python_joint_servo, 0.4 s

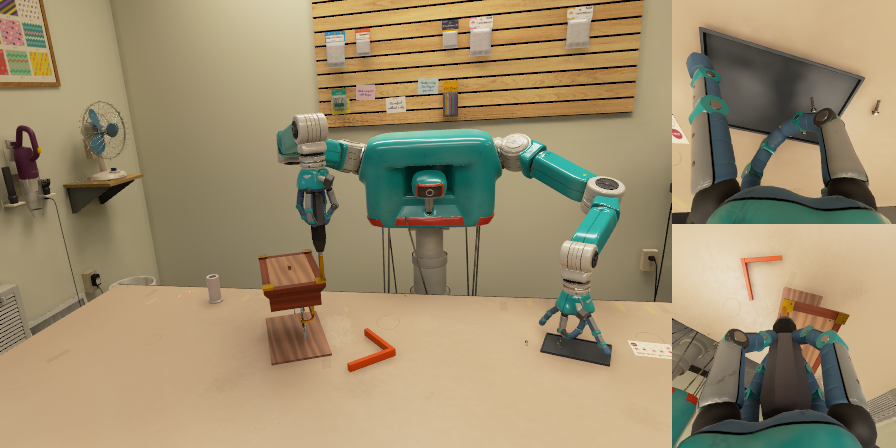R joints 96 45 -69 54 -84 103 -50, 590 -264 354, 0 1 -100, -18 -98 -1, 25, tips 0 -19 122, 19 0 122, 0 19 123, -18 0 122. L joints 55 51 -65 74 -105 75 -19, 519 340 19, 0 0 -100, 63 -78 1, 0, tips 0 5 110, 88 0 115, 0 -5 110, -87 0 115. Torso joints 451. Base. Camera 1654 -11 643, -95 -19 -27, -17 98 -7
right.servo_j([1.681, 0.785, -1.211, 0.938, -1.469, 1.795, -0.866])
right.gripper.move(0.025)
right.move_thumb(0.000, -0.019, 0.122)
right.move_index(0.019, 0.000, 0.122)
right.move_middle(0.000, 0.019, 0.123)
right.move_ring(-0.018, 0.000, 0.122)
left.servo_j([0.959, 0.884, -1.132, 1.288, -1.824, 1.304, -0.323])
left.gripper.move(0.000)
left.move_thumb(0.000, 0.005, 0.110)
left.move_index(0.088, 0.000, 0.115)
left.move_middle(0.000, -0.005, 0.110)
left.move_ring(-0.087, 0.000, 0.115)
torso.move(0.451)
base.move(0.000, 0.000, 0.000)

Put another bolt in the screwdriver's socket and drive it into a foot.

right.servo_j([1.686, 0.783, -1.211, 0.932, -1.466, 1.802, -0.868])
right.gripper.move(0.010)
right.move_thumb(0.000, 0.005, 0.107)
right.move_index(-0.013, 0.002, 0.100)
right.move_middle(0.001, -0.017, 0.096)
right.move_ring(0.012, 0.002, 0.102)
left.servo_j([0.968, 0.898, -1.125, 1.313, -1.812, 1.321, -0.305])
left.move_thumb(0.000, 0.004, 0.110)
left.move_index(0.092, 0.000, 0.112)
left.move_middle(0.000, -0.003, 0.109)
left.move_ring(-0.088, 0.000, 0.116)
